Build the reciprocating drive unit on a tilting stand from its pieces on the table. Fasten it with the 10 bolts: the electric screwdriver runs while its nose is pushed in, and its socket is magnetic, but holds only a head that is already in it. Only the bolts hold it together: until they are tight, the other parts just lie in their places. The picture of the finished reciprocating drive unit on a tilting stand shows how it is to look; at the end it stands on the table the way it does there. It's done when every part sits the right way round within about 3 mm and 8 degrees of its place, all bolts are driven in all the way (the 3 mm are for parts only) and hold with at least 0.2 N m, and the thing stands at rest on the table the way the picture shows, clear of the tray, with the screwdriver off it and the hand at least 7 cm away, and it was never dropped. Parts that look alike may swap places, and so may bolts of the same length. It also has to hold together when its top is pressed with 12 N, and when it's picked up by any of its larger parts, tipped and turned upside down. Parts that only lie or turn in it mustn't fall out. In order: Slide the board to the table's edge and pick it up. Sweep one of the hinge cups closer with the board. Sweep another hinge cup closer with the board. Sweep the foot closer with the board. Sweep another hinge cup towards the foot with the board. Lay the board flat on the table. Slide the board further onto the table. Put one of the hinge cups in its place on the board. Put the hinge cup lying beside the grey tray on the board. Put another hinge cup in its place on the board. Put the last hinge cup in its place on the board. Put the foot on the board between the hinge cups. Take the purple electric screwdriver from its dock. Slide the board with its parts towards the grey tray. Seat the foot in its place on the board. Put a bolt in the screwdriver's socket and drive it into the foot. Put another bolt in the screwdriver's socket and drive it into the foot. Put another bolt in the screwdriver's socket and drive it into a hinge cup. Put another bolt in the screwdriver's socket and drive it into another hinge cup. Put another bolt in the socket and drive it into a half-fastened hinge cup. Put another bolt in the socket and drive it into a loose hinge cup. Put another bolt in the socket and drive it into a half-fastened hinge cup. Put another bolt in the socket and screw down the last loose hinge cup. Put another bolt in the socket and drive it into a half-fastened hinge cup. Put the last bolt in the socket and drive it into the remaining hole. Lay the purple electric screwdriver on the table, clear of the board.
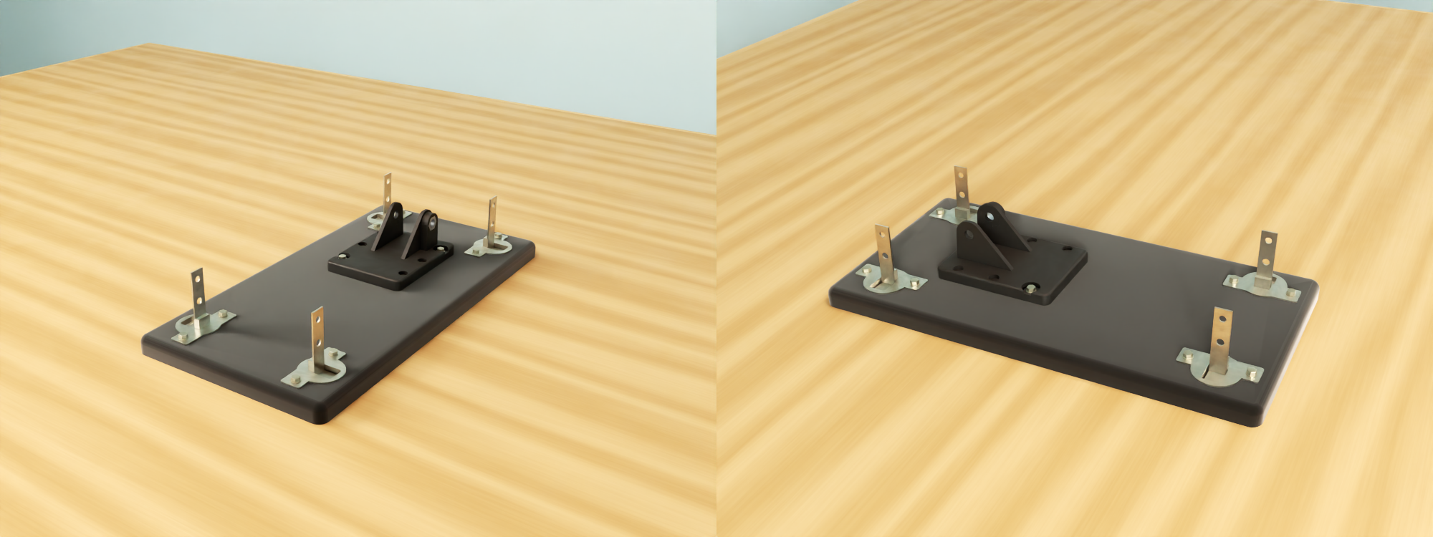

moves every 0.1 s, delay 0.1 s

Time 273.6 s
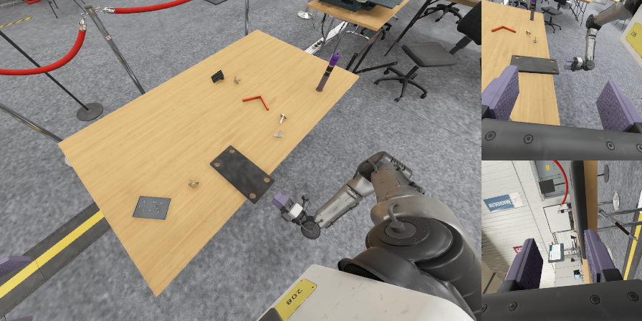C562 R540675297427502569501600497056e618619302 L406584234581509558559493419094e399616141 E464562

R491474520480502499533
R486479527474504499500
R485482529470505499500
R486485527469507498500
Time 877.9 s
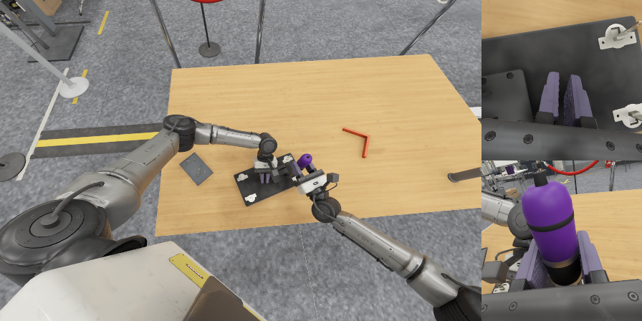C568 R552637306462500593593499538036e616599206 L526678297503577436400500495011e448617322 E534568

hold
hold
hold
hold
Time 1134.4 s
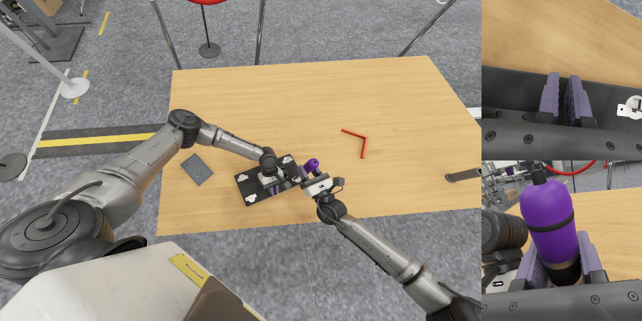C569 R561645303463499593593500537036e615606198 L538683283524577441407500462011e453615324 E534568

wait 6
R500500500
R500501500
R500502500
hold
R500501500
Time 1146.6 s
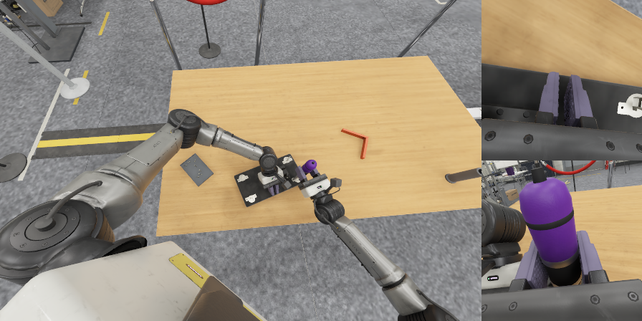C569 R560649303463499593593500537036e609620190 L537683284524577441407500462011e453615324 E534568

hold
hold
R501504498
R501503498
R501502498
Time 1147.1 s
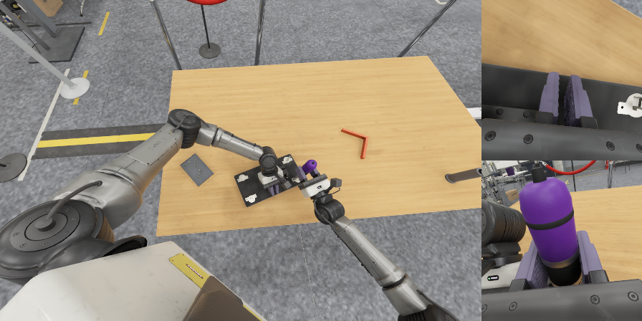C569 R560648303463499593593500537036e609619190 L537683284524577441407500462011e453615324 E534568

R501500498
R500499498
R500497499
R500493499
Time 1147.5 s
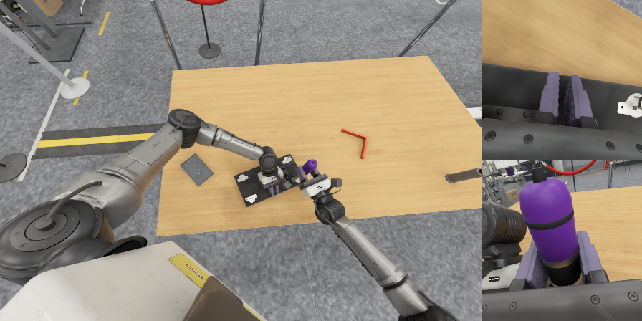C569 R560648303463499593593499537036e609619190 L537683284524577441407500462011e453615324 E534568

R501487498
R501481498
R500476498 L501503497
R500474499 L501501497
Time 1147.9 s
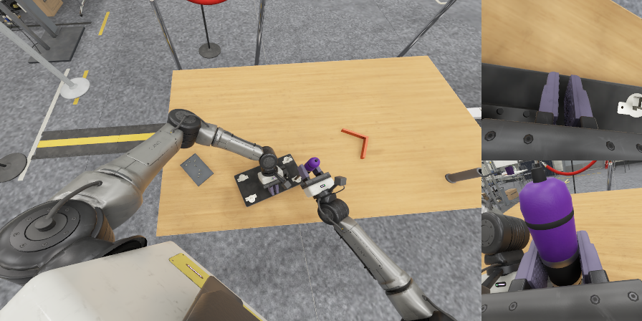C569 R560642303463500593593499537036e609619188 L537683284524577441407500462011e453615324 E534568

R500475500e500500495 L501497497
R500480501 L501490498
R500486501e504493502 L501482500
R499493501 L500478501
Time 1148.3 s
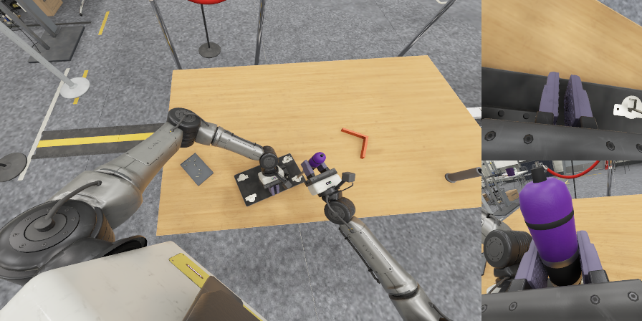C569 R560632303463500593593499537036e610618186 L538679283524577441407500462011e452613325 E534568

L500477501
L500481500
L500487499
L500494499
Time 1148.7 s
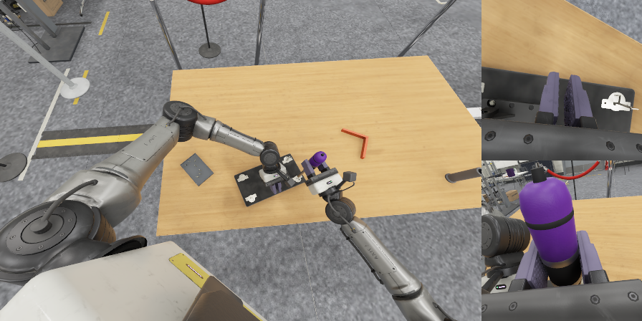C569 R560631303463499593593499537036e610618186 L538671283524577441408500462011e451609327 E534568

hold
L500500500
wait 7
L500500501500500500503
L497499502501500500500
L492497504503501500500
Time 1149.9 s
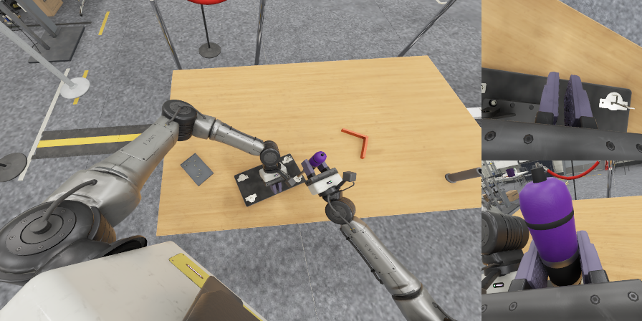C569 R560632303463499593593499537036e610618186 L537670283524577441407500462011e451609328 E534568

L482493508506503499500
L472490514509504499496e477480512
L463488518512505499500
L458487521513506499500
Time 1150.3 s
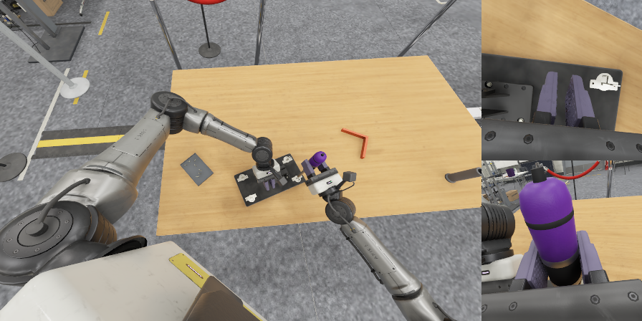C569 R560631303463499593593499537036e610618186 L526666288523584451406506468012e441601332 E534568

L454489523514507499500
L453491524515507499500e459476506
L452493523515507500500
L453495523514508501500
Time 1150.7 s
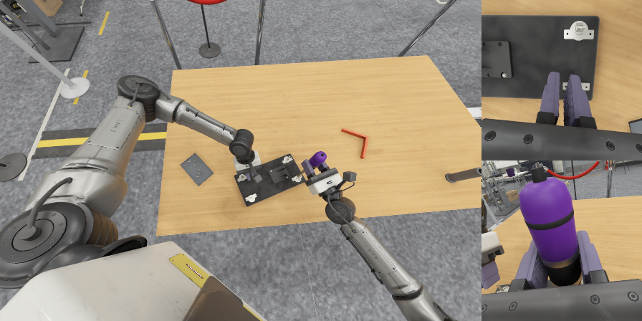C569 R560631303463499593593499537036e610618186 L508662297521592466403514478010e428593335 E534568

L453499523514508501500
L453502524515508501500e460484493
L452504524515508502500
L454506523514508503500
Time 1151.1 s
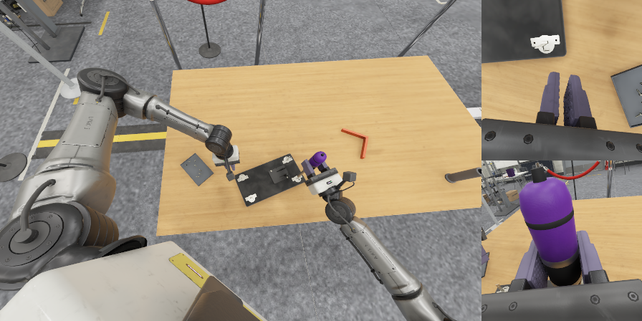C569 R558635305462499593593499538036e609621189 L483665310516598487401516494010e403588332 E534568

L455509522514507503500
L455512522514507503500
L455514521513508504500
L456514520513508504500e471495485
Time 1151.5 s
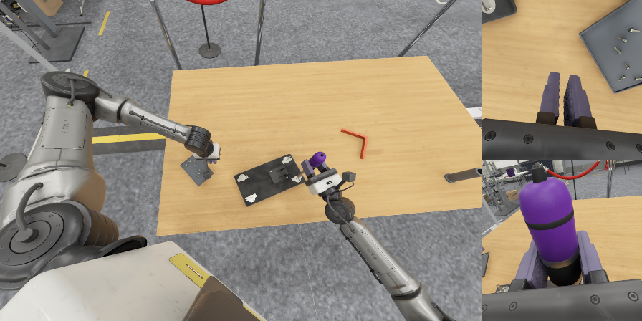C569 R558635305462499593593499538036e609621188 L463671319511599506401511508010e387586326 E534568

L458515520513507504500
L461518520512506504500
L467521516509505503500
L475522512507504503500
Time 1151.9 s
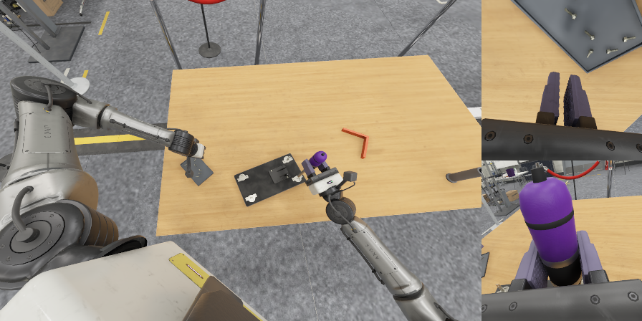C569 R560631303463499593593499537036e611617186 L448674326508597521402503520010e380581319 E534568

L485520508505502502500
L494519504502501501500
L498515502
L500510501
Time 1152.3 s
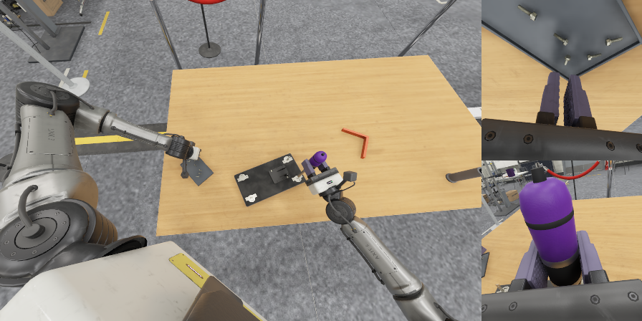C569 R560631303463499593593499537036e611617186 L444682328506597525403500522010e380584319 E534568

L500505501
hold
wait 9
R498498501500499500500
R493497502
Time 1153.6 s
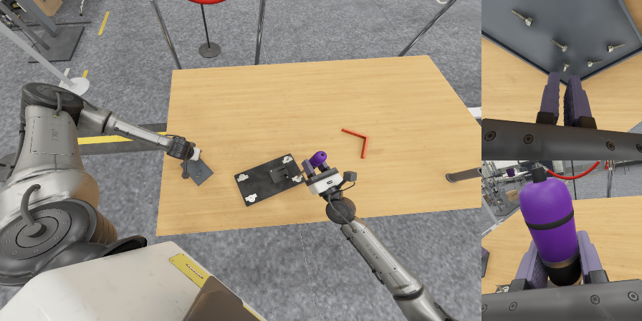C569 R560631303463499593593499537036e611617187 L444684328506597525402500522010e381585320 E534568

R485495505500497500500
R475493508500495500500
R466492510500493500500
R459489512500492500500
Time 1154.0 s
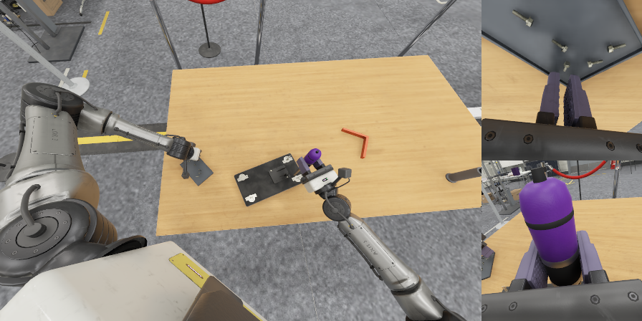C569 R552629305458499591591499542036e610616195 L444684328506597525402500522010e381585320 E534568

R456489513500491500500
R454489514500490500500
R454489514499490500500
R454488513499491500500 L500500500
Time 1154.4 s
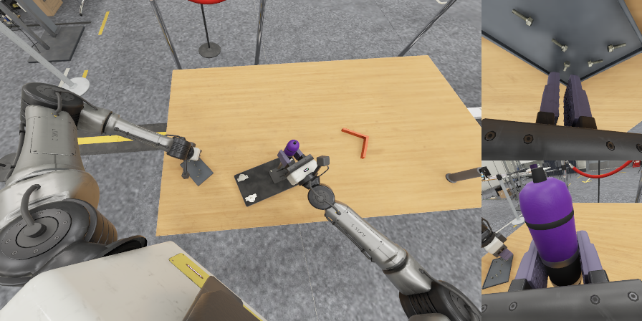C569 R535625310447499585585499553036e609613207 L444684328506597525402500522010e381585320 E534568

R455488513500491499500
R455490514500491499500
R458490513500491500500
R462490511500492500500
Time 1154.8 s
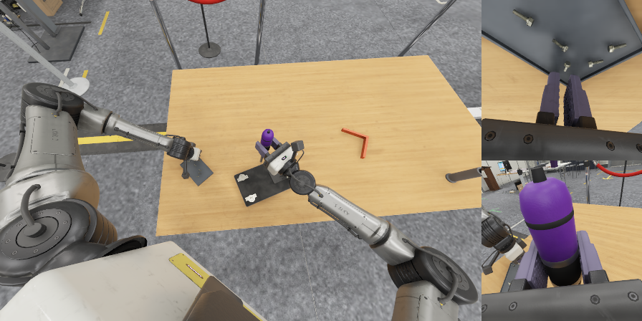C569 R515620316436500577577499564036e603608224 L444684328506597525402500522010e381585320 E534568

R471492508500494500500
R481494506500496500500
R490497503
R496498502
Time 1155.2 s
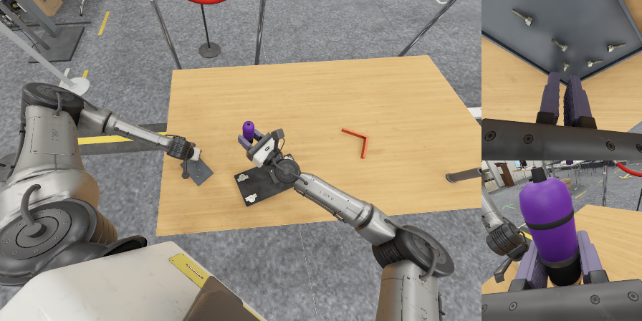C569 R501617321429500570570499571036e596607235 L444684328506597525402500522010e381585320 E534568

hold
hold
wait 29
L500501501
L500503502500501500500e503499502
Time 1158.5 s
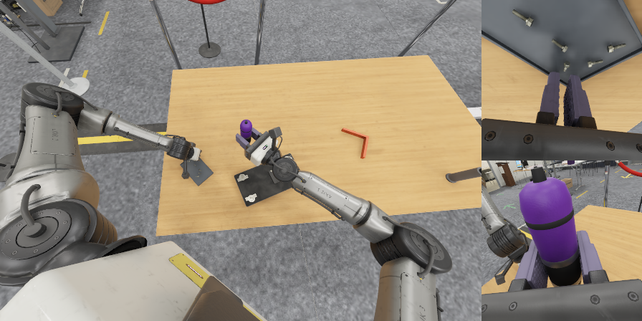C569 R501617321429500570570499571036e595606235 L444684328506597525402500522010e381585320 E534568

L500505502
L500505502501501500500
L500505501
L500504500
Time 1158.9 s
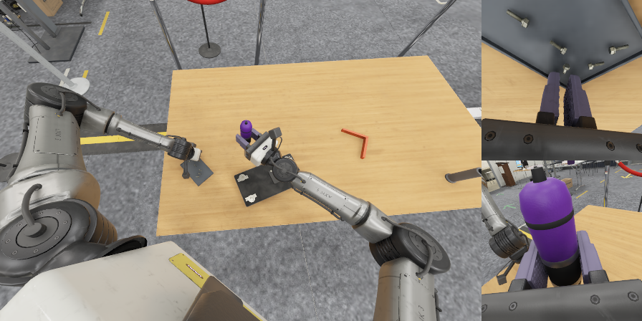C569 R501617321429500570570499571036e595607235 L444686329506596526403500523010e382586320 E534568

L500504500
hold
L500503501
L500500500
hold
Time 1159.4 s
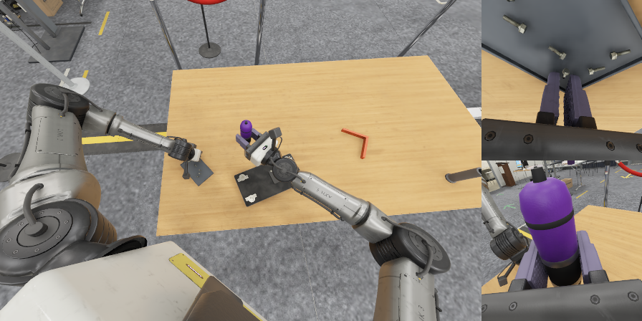C569 R501617321429500570570499571036e595607235 L444687329507596526403500524010e382586320 E534568

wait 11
L500500501500500500490
hold
hold
hold
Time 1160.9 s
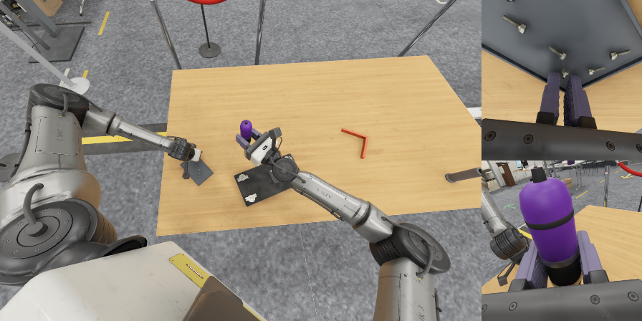C569 R501617321429500570570499571036e595607235 L444687329507596526403500524010e382586320 E534568

hold
hold
hold
hold
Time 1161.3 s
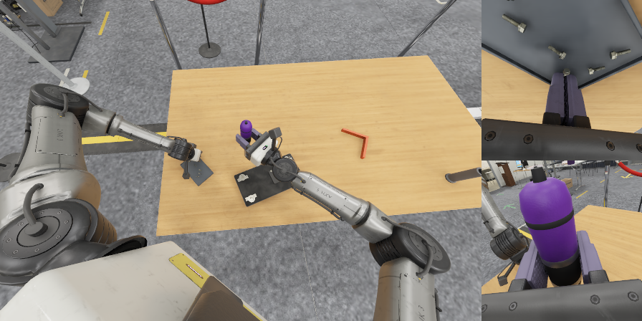C569 R501617321429500570570499571036e595607235 L444687329507596526403500524002e382586320 E534568

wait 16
L501498500
L501496500
L500491501
L500486501499500499500
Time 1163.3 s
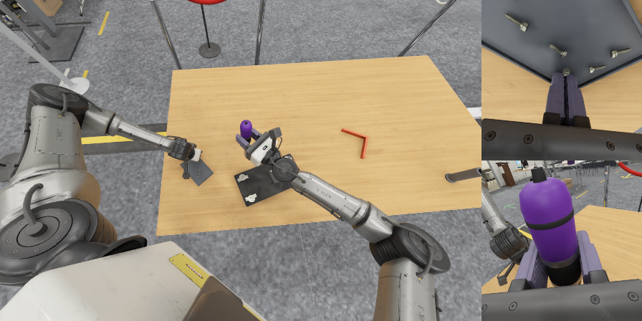C569 R501617321429500570570499571036e595607235 L444686329506596526403500524002e382586320 E534568

L502483500497498499500
L505484499493495499500
L514490496487490498500
L522498493481484497500
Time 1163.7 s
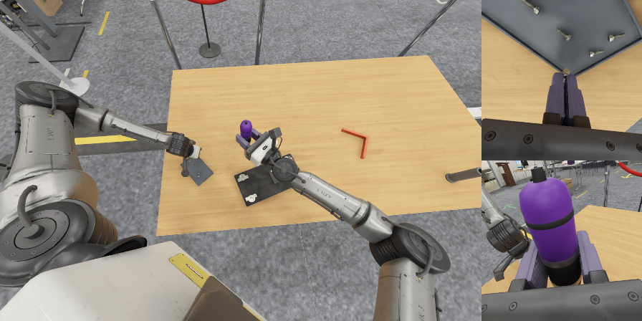C569 R501617321429500570570499571036e595607235 L445680329507598521402503520002e380583319 E534568

L531504489476480495500
L538505486473478493500
L541502485472478491500e525508513
L543497487472478489500
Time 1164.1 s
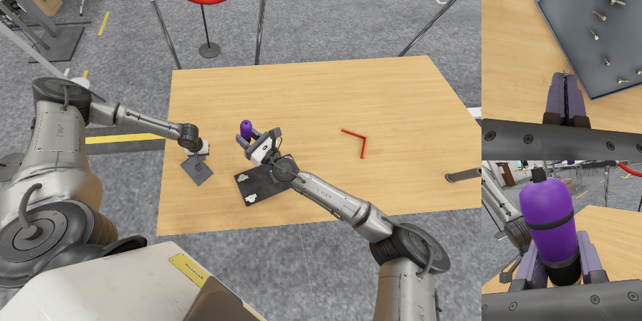C569 R501617321429500570570499571036e595607235 L460680323514598485402512485002e391586326 E534568

L544492490472477488500
L544489492471477487500
L543486496472477486500
L540484501473477485500
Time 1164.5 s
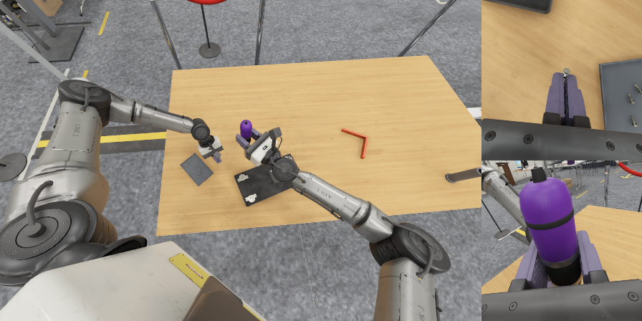C569 R501617321429500570570499571036e595607235 L479677320541580456416514448002e397593327 E534568

L536483505474479486500
L533482506477481487500
L529484503482484489500
L524487499487489492500e502518493
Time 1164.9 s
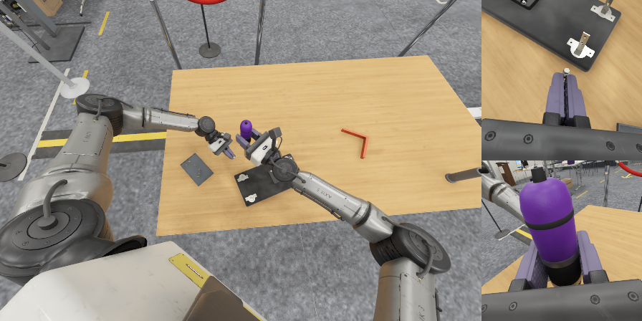C569 R501617321429500570570499571036e595607235 L494669322568552448438504422002e399602324 E534568

L519492495493494496500e502516493
L515495493
L511497493500499499500
L507498496
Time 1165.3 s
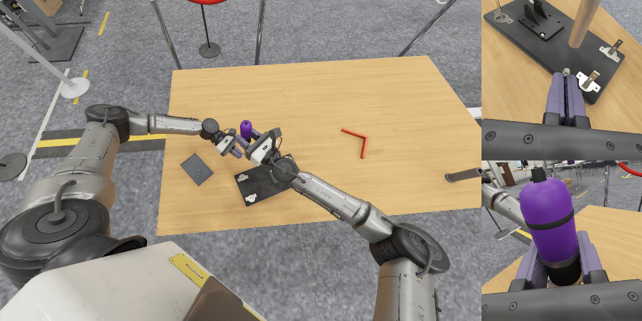C569 R501618321429500570570499571036e595607235 L502666320575543450444500417002e400606323 E534568

L503499498
hold
hold
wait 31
R500501501
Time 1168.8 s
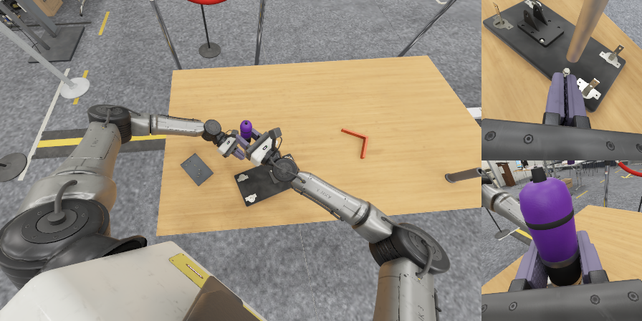C569 R501618321429500570570499571036e595607235 L503666318575543450444500417002e400607323 E534568

R500504501
R500506501
R500505500
R499505500
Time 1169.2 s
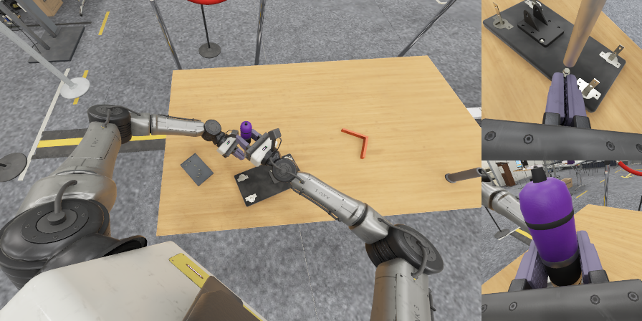C569 R501620321429500570570499571036e594610234 L503666318575543450444500417002e400607323 E534568

R500505501 L500499501
R500504501
R500503501
R500502500
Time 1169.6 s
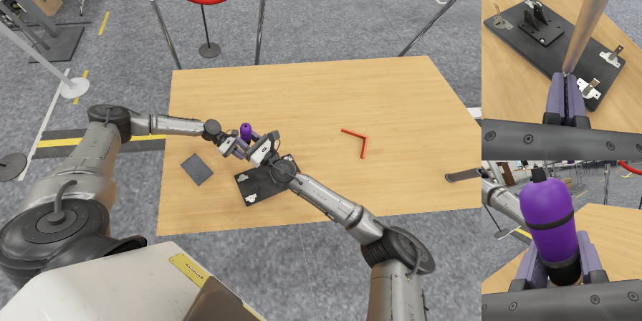C569 R501622321429500570570499571036e593613233 L503666319575543450444500417002e400607323 E534568

hold
R500502500
R500499500
hold
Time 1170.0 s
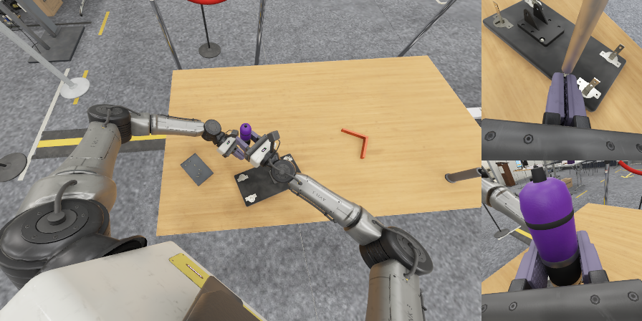C569 R501622321429500570570499571036e593613233 L503666319575543450444500417002e400607323 E534568

hold
hold
L499500500
hold
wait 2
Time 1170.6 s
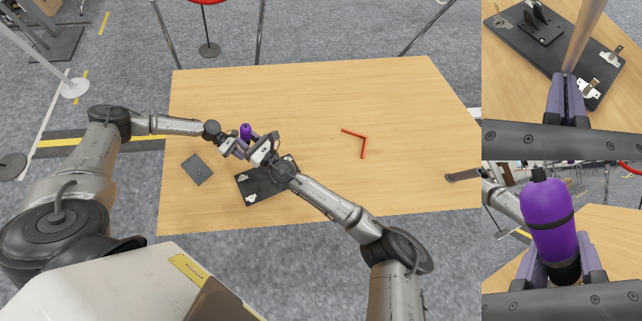C569 R501622321429500570570499571036e593613233 L503666318575543450444500417002e400607323 E534568

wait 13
R500500501
hold
R499500501
hold
hold
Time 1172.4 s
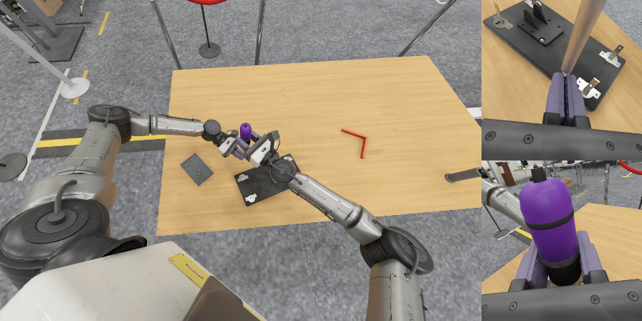C569 R501622321429500570570499571036e593613233 L503666318575543450444500417002e400607323 E534568

hold
hold
hold
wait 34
R501499501500501500500
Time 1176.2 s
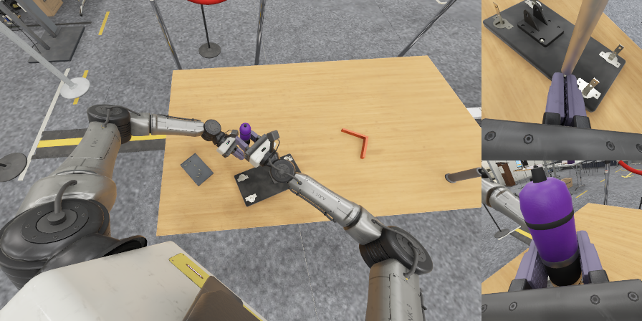C569 R500622322429500570570499571036e593613233 L503666318575543450444500417002e400607323 E534568

R501499502500507500500
R502500502500515500500
R503501503500519499500
R503502502500519499500
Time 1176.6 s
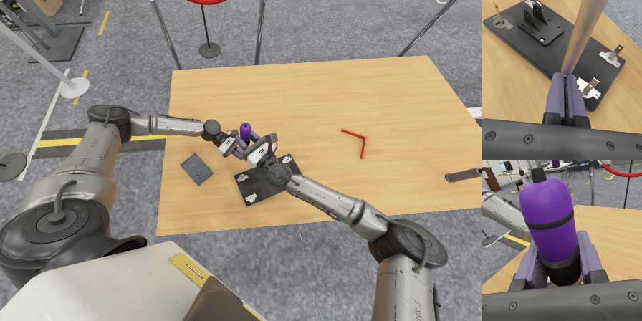C569 R501622322443500582582499557035e594604239 L503666319575543450444500417002e400607323 E534568

R503502502500519500500
R504502502500519500500
R504501502500519500500
R504500502500519500500
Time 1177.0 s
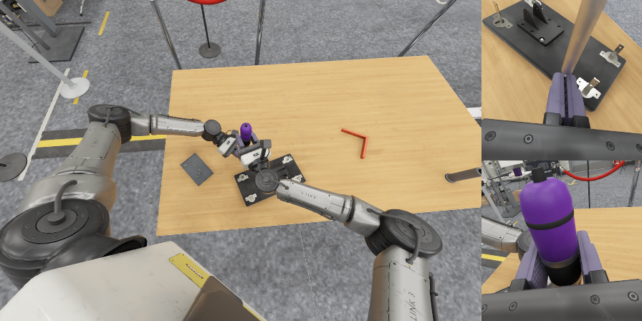C569 R503623323468501595595500532036e589605243 L503666319575543450444500417001e400607323 E534568

R503499502500520500500
R503500502500520500500
R504500500501519500500
R504499500501519500500
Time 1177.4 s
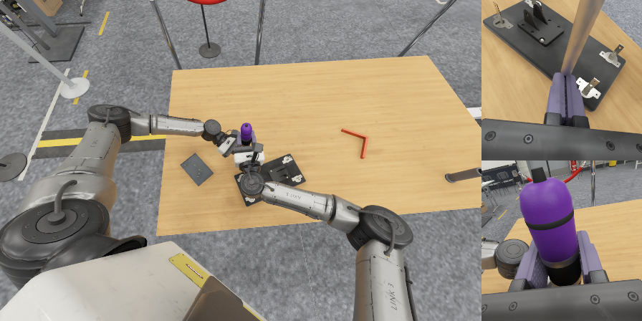C569 R504623324494501600600499506036e583609245 L503666319575543450444500417000e400607323 E534568

R504500501500519500500
R503500501500519500500
R503500499501519500500
R504500499501518500500
